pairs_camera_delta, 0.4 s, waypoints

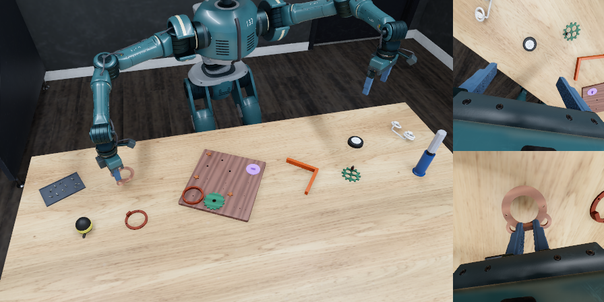R -409 90 1287, 0 70 72, 60 57 -56, 17. L 549 -245 1280, 1 70 72, -74 48 -46, 110. Base. Camera 1044, -1 -70 -72

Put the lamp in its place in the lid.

R: position x=+0 y=+0 z=+0 grip=-17 | L: position x=+0 y=+5 z=+5 grip=-40 | base forward=+0 left=+0 turn_left=+0.0
